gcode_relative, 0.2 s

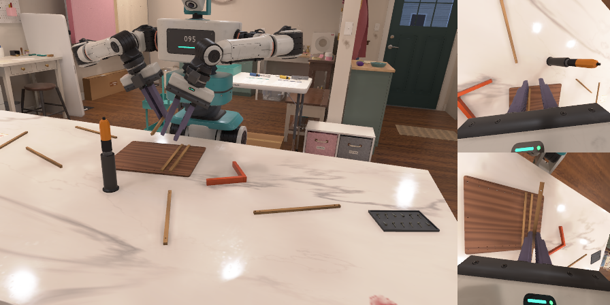R 428 18 177, -22 38 -90, -9 91 40, 9. L 584 124 171, 15 -39 -91, 34 -84 42, 29. Base. Camera 1454 561 495, -89 -26 -37, -30 95 4

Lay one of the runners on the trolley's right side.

T1 G91 G1 X-12.6 Y-4.5 Z-45.6 A-9.7 B-5.5 C0.9 S0.2
T2 G91 G1 X33.4 Y13.0 Z-33.7 A11.1 B-3.3 C2.2 S24.1
